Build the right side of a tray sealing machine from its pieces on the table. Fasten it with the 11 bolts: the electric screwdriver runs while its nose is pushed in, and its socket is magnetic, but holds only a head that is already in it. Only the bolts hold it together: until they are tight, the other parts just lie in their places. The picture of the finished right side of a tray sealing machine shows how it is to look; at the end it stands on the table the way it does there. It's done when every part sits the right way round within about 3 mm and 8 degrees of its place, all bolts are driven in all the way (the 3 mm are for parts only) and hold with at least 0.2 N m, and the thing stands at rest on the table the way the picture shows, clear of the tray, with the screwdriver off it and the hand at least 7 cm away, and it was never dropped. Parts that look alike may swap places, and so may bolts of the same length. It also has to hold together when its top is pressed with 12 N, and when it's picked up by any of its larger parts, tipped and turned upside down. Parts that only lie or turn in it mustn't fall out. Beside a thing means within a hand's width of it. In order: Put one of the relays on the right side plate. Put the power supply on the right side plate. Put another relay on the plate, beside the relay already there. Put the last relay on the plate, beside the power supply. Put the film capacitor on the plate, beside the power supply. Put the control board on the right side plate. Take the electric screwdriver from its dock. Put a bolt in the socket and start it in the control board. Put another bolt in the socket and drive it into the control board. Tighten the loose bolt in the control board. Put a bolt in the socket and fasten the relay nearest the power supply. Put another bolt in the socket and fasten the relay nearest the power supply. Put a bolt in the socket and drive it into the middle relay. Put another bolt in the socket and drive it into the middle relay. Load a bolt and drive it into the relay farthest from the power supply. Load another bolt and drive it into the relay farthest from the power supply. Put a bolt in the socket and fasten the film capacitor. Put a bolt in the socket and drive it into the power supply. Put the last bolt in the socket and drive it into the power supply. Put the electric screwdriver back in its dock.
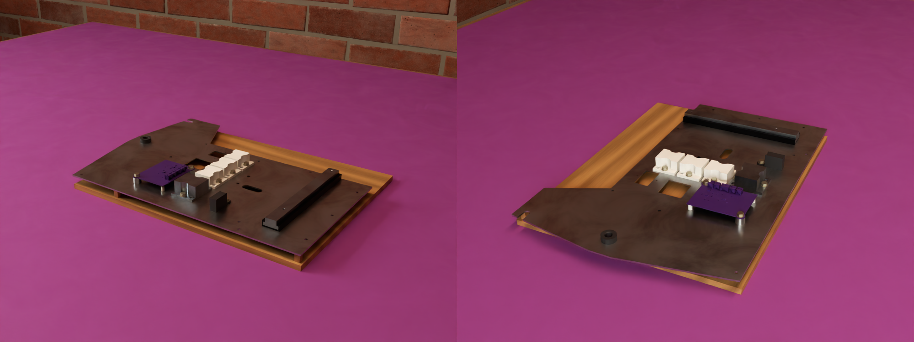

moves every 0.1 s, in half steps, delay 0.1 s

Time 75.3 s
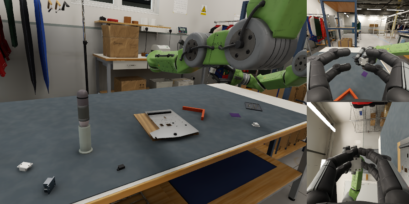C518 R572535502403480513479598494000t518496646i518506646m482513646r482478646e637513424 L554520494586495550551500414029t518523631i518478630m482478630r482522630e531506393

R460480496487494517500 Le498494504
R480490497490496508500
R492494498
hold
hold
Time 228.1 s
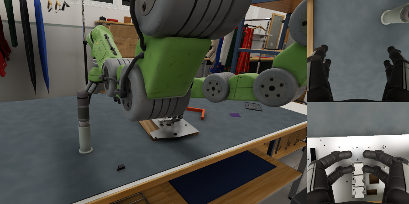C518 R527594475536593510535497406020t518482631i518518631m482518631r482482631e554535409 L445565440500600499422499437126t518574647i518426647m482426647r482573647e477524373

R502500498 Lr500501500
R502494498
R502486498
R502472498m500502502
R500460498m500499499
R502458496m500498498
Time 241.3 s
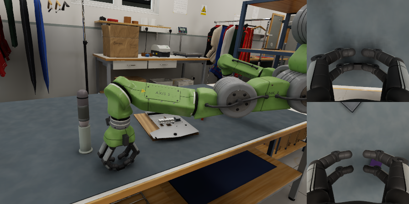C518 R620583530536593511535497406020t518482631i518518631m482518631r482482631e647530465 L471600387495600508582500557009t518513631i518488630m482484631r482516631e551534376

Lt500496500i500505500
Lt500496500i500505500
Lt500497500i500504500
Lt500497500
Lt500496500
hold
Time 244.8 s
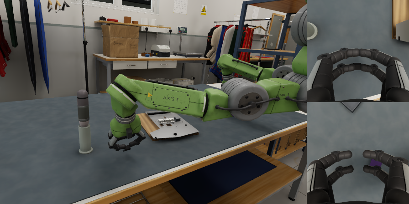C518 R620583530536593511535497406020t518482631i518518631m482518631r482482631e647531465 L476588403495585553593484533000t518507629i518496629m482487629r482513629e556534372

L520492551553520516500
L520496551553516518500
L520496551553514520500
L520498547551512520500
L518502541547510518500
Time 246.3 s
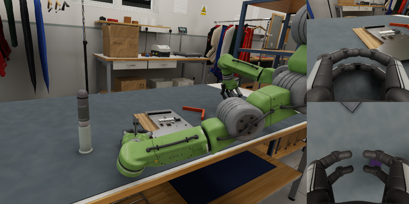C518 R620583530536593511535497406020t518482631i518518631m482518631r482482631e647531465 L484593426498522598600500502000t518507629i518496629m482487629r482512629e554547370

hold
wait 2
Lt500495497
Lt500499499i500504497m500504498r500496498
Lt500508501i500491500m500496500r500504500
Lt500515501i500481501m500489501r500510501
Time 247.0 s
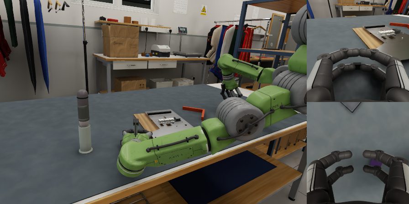C518 R620583530536593511535497406020t518482631i518518631m482518631r482482631e647531465 L484594426498522597600500502000t518508630i518496629m482487629r482513629e554547370

Lt500515502i500480502m500488502r500512502
hold
Lt500504500r500504501
Li500498500
Lt500500499
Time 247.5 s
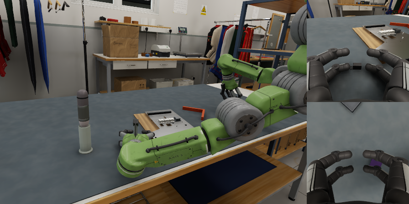C518 R620583530536593511535497406020t518482631i518518631m482518631r482482631e647531465 L484594426498522597600500502033t518525631i518476631m482476631r482524631e554547370

hold
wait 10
L502494500
L502486500
L502474500
L502464500
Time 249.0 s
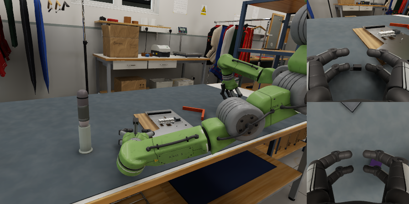C518 R620583530536593511535497406020t518482631i518518631m482518631r482482631e647531465 L484592426498522597600500502033t518525630i518475631m482475631r482524631e555547370

L502458500
L504458500
L504466500
L504476500
L502486500
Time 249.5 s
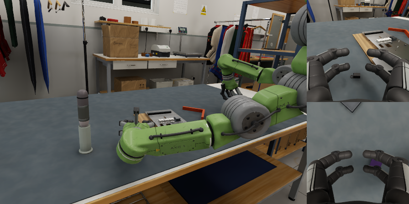C518 R620583530536593511535497406020t518482631i518518631m482518631r482482631e647531465 L484583427498523597600500502033t518525630i518475631m482475631r482524631e558545370

hold
hold
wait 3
Lt500506506i500494506m500494506r500506506
Lt500517513i500479514m500479514r500521514
Lt500532516i500462516m500463516r500538516
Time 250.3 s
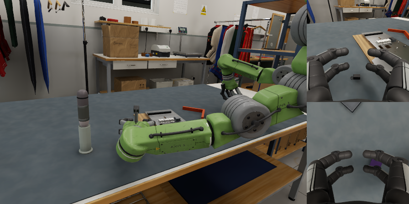C518 R620583530536593511535497406020t518482631i518518631m482518631r482482631e647531465 L484582427498522597600500502041t518529635i518471635m482471635r482529635e558545370

Lt500539510i500460509m500460509r500540509
Li500473501m500473501r500527501
Lt500516498
hold
Lt500503499
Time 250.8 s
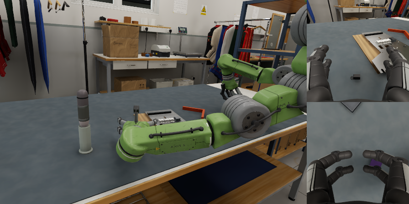C518 R620583530536593511535497406020t518482631i518518631m482518631r482482631e647531465 L484582427498522597600500502126t518573647i518427647m482427647r482573647e558545370

Lr500501500
hold
L502496500498500504500t500493500i500506500m500506500r500494500
L498496500492500510500t500487500i500511500m500511500r500488500
L494494498483504521500t500488500i500511500m500511500r500488500
L488490499472508535500t500491500i500511500m500511500r500489500
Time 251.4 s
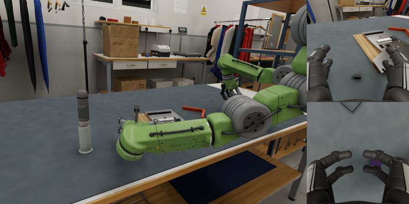C518 R620583530536593511535497406020t518482631i518518631m482518631r482482631e647531465 L484582427497525597600503502118t518567647i518433647m482433647r482567647e559545370

L482486499460512546500t500494500i500511500m500511500r500489500
L476482499452518554500t500496500i500511500m500511500r500489500
L476482501446524554500t500495500i500511500m500511500r500489500
L476482503444530553500t500493500i500511500m500511500r500489500
L482480503444534549500t500492500i500511500m500511500r500488500
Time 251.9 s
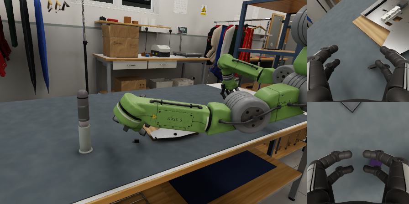C518 R620583530536593511535497406020t518482631i518518631m482518631r482482631e647531465 L478580426493558581589541479089t518555647i518450647m482450647r482550647e559542374

L490480502444538545500t500491500i500511500m500511500r500488500
L502478500444542541500t500491500i500512500m500512500r500488500
L514480497441546535500t500491500i500512500m500512500r500488500
L520482497441548529500t500491500i500512500m500512500r500488500
L522484499441552523500t500489500i500513500m500513500r500487500
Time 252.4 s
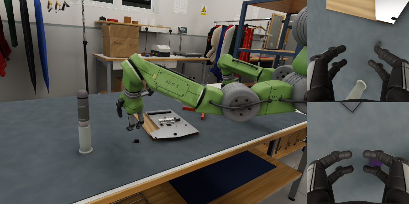C518 R620583530536593511535497406020t518482631i518518631m482518631r482482631e647531465 L475576425487588545551545426057t518541647i518468647m482468647r482532647e557538382

L522486501445550516500t500488500i500511500m500511500r500493500
L520488501450546510500t500488500i500506500m500506500r500494500
L516494501460536506500t500487500i500504500m500504500r500496500
L512496501474522503500t500497499i500506498m500506498r500494498
L510496500486512501500t500495497i500511496m500511496r500489496
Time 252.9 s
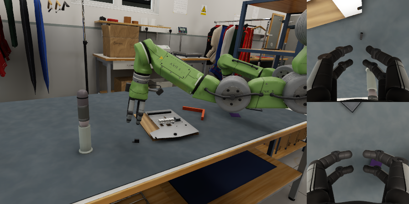C518 R620583531536593511535497406020t518482631i518518631m482518631r482482631e647531465 L480573424485599505508506400025t518523647i518481647m482481647r482519647e557535391

Lt500497500i500499500m500499500r500501500
Li500496501m500496501r500503501
L502500500500500500500r500505502
Li500498501
hold
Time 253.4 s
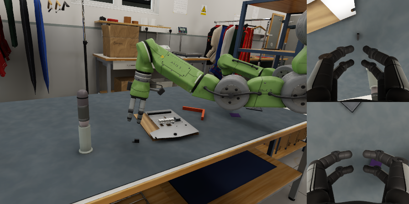C518 R620583530536593511535497406020t518482631i518518631m482518631r482482631e647531465 L481573424485599500502500400018t518518647i518483646m482483646r482517646e557535392

hold
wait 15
L504504500
L504512498
L504528498
L502544500
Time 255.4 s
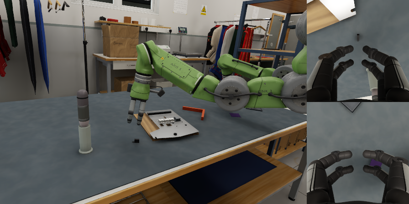C518 R620583530536593511535497406020t518482631i518518631m482518631r482482631e647531465 L481575424485599500502500400019t518518647i518482647m482483646r482517647e557535392

L502554500
L502556498
L502542498
L502524498
L504512498
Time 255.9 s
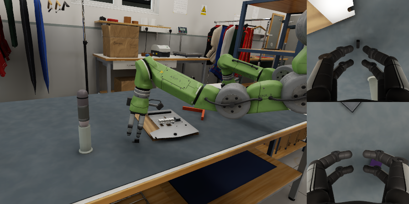C518 R620583531536593511535497406020t518482631i518518631m482518631r482482631e647531465 L480588424485599499502500400019t518518647i518482647m482483646r482517647e558541392

hold
hold
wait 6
L502500500
L502504500
L502508500500500498500
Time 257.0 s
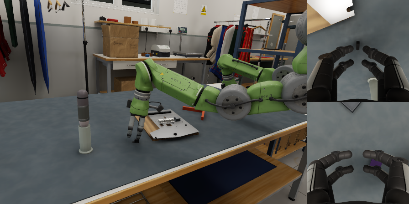C518 R620583530536593511535497406020t518482631i518518631m482518631r482482631e647531465 L481590424485599500502500400019t518518647i518482647m482483646r482517647e559542391

L504518500
L504522500
L502516500500500500500
L502508502
hold
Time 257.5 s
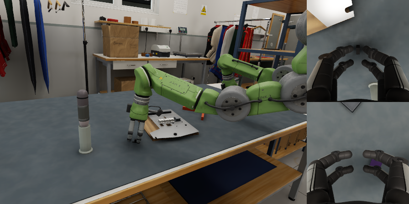C518 R620583530536593511535497406020t518482631i518518631m482518631r482482631e647531465 L481595424486599499502500400019t518518647i518482647m482483646r482517647e559543391

L502498500
Lt500498500i500502500m500501500r500499500
Lt500495500i500505500m500504500r500495500
Lt500495500i500505500
Lt500495500i500506500m500504500r500495500
Lt500495500i500506500m500504500r500495500
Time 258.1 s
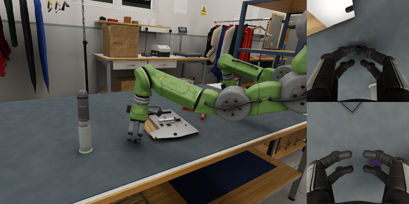C518 R620583530536593511535497406020t518482631i518518631m482518631r482482631e647531465 L481595424486599499502500400010t518513647i518487647m482486646r482513647e559543391

Lt500495500i500506500m500504501r500495500
Lt500500499i500501500m500504501r500495500
Lt500500499m500505500r500495500
Lm500506500r500496500
Lt500494498i500509496m500506497r500495497
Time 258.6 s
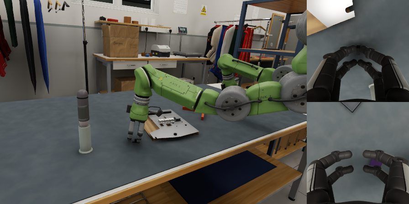C518 R620583530536593511535497406020t518482631i518518631m482518631r482482631e647531465 L481595424486599499502500400006t518511647i518489648m482492647r482507647e559543391

Lt500489496i500517493m500513493r500488493
Lt500485493i500522489m500518489r500482489
hold
Lr500483491
hold
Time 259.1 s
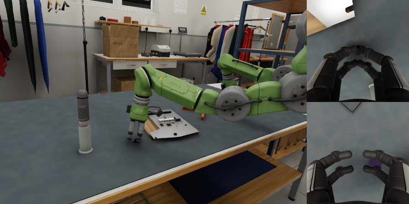C518 R620583530536593511535497406020t518482631i518518631m482518631r482482631e647531465 L481595424486599499502500400002t518510646i518491647m482494645r482505645e559543391

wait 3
L502494500
L502488500
L502476500
L504464498
L508458506500498498500
L519458517500496498500e498490510
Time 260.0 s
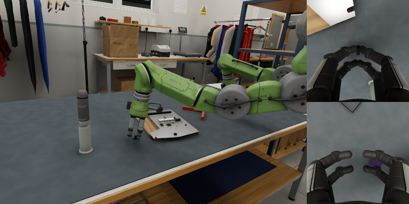C518 R620583530536593511535497406020t518482631i518518631m482518631r482482631e647531465 L481589424486599499502500400002t518510646i518491647m482494645r482505645e558541392

L532464537500494500500
L543472558500490500500
L551478572500488500500
L559482577500488500500
L564486581500486500500
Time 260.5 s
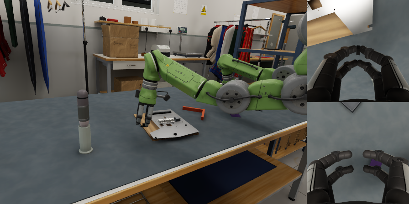C518 R620583530536593511535497406020t518482631i518518631m482518631r482482631e647531465 L489582436486599499509500400002t518510646i518491647m482494645r482505645e561539397

L564486581500486500500
L564486579502486498500
L564484581502486498500
L564486581500486500500
L564486583500488500500
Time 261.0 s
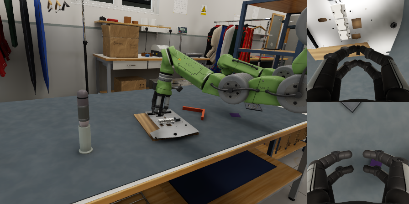C518 R620583531536593511535497406020t518482631i518518631m482518631r482482631e647531465 L508578461486599496524500403002t518510646i518491647m482494645r482505645e567532409

L564486581502488500500e512482548
L561490577502486500500
L553502564502488500500
L538514548502492500500
L525528531502496500500
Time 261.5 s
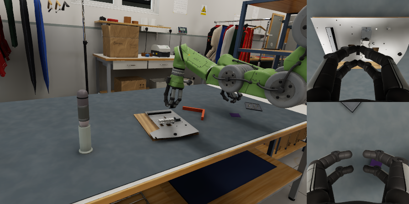C518 R620583531536593511535497406020t518482631i518518631m482518631r482482631e647531465 L522577480486599495535500406002t518510646i518491647m482494645r482505645e570528418

L513534513502498500500
L504532502
L504522500
L504512498
hold
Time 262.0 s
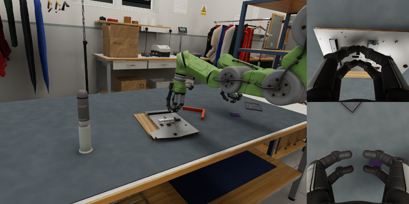C518 R620583531536593511535497406020t518482631i518518631m482518631r482482631e647531465 L525585485487599495537500407002t518510646i518491647m482494645r482505645e571530421

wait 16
Li500520490
hold
hold
hold
hold
hold
hold
hold
hold
hold
hold
hold
hold
hold
hold
hold
L502502508
L505504518500498498500
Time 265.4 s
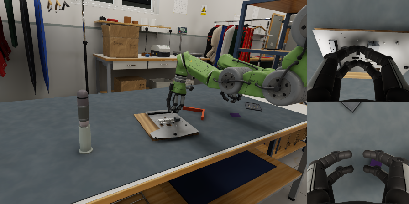C518 R620583531536593511535497406020t518482631i518518631m482518631r482482631e647531465 L525585485487599495537501407002t518510646i518491647m482494645r482505645e571531421

L505502514
L502498506502500500500
hold
L500498496
hold
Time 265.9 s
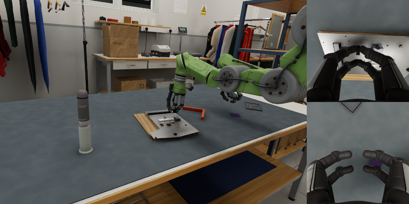C518 R620583531536593511535497406020t518482631i518518631m482518631r482482631e647531465 L526586488487599496537501407002t518510646i518491647m482494645r482505645e571530423

hold
hold
Lt500486493
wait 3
L502498498
L504498494
L507500488500500502500
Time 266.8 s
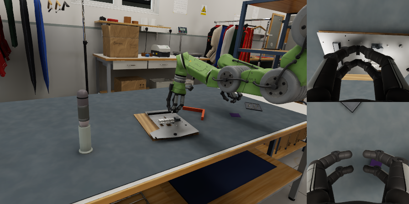C518 R620583531536593511535497406020t518482631i518518631m482518631r482482631e647531465 L526586488487599496537501407002t518509646i518491647m482494645r482505645e571530423

L505500488
hold
hold
hold
hold
hold
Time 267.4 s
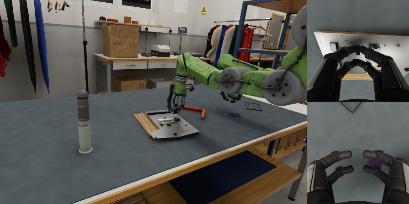C518 R620583531536593511535497406020t518482631i518518631m482518631r482482631e647531465 L526586486487599496537501407002t518509646i518491647m482494645r482505645e572531421

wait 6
L502502498
L502506498
L502512498
L502514498500498500500
L502516498
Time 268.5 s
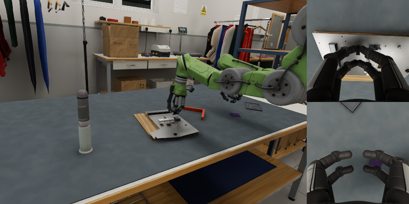C518 R620583531536593511535497406020t518482631i518518631m482518631r482482631e647531465 L527588486487599496537501407002t518509646i518491647m482494645r482505645e572532421

L502514500
L502510500
hold
L502500498
hold
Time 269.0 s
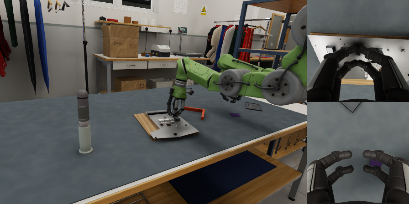C518 R620583531536593511535497406020t518482631i518518631m482518631r482482631e647531465 L527591486487599496538501408002t518509646i518491647m482494645r482505645e572533421

hold
Lt500486494
hold
hold
hold
hold
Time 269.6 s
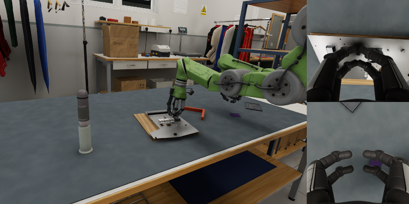C518 R620583531536593511535497406020t518482631i518518631m482518631r482482631e647531465 L527591486487599496538501407002t518509646i518491647m482494645r482505645e572533421

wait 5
Lt500492497i500512496m500509496r500491496
Lt500499500i500501500m500501500r500499500
Lt500501500i500499500m500499500r500501500
Lt500501500i500499500m500499500r500501500
Lt500502499i500498499m500499499r500502499
Lt500502499i500498499m500498499r500502499
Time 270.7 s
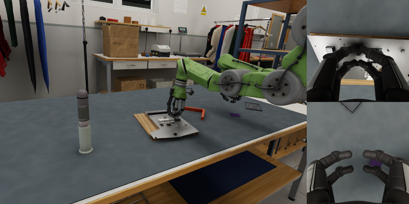C518 R620583531536593511535497406020t518482631i518518631m482518631r482482631e647531465 L527592486487599496538501407006t518512647i518489647m482492646r482507646e572533421

Lt500504499i500496499m500495500r500506500
Lt500503500m500494501r500506501
Lr500505501
Lt500500501m500497501r500503501
Lr500502501
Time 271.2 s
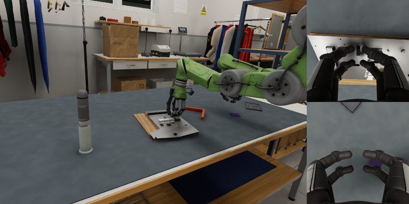C518 R620583531536593511535497406020t518482631i518518631m482518631r482482631e647531465 L527591486487599496538501408014t518516646i518485646m482486646r482514646e572533421

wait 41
L502496498
R502490498 L502490498
R502474498e498476502 L502476498e498476504
R502460498e498458502 L502460498e498458504
R500450498e498446504 L502448498e498446506
